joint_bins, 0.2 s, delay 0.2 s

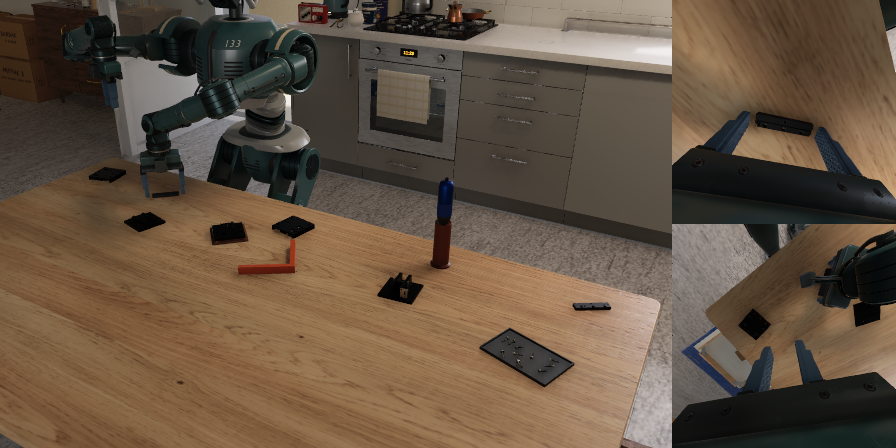R joints 87 61 -65 129 -76 108 -90, 331 -229 1023, 0 1 -100, 34 94 1, 32. L joints 85 -1 -113 98 -97 68 -34, 321 -69 776, -1 0 -100, -71 70 1, 91. Torso joints 359. Base. Camera 1560 1286 1551, -76 -47 -45, -52 85 0

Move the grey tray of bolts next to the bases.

128 128 128 128 128 128 128 74 135 144 132 141 131 131 151 255 128 128 128 128
